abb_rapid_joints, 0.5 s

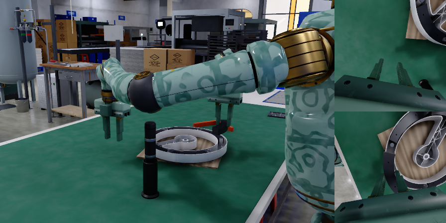R joints 88 11 -83 104 119 -120 21, 417 14 125, 0 0 -100, 93 36 0, 28. L joints 79 39 -62 65 108 -117 -9, 612 342 96, -1 0 -100, -93 -36 1, 38. Torso joints 258. Base. Camera -175 835 417, 71 -66 -25, -68 -73 1
T_ROB_R: MoveAbsJ [87.5,11.2,-83.4,103.6,118.5,-119.6,20.9], vmax, fine, tool0;
T_ROB_R: g_MoveTo 27.8;
T_ROB_L: MoveAbsJ [79.5,38.7,-62.5,64.6,108.3,-116.9,-8.8], vmax, fine, tool0;
T_ROB_L: g_MoveTo 37.7;
Set_torso [258.1];
Set_base [0.0,0.0,0.0];

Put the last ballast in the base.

T_ROB_R: MoveAbsJ [87.7,11.3,-83.4,103.7,118.7,-119.7,21.0], vmax, fine, tool0;
T_ROB_R: g_MoveTo 18.0;
T_ROB_L: MoveAbsJ [79.5,38.8,-62.5,64.7,108.3,-117.0,-8.7], vmax, fine, tool0;
Set_base [-1.2,5.6,0.0];
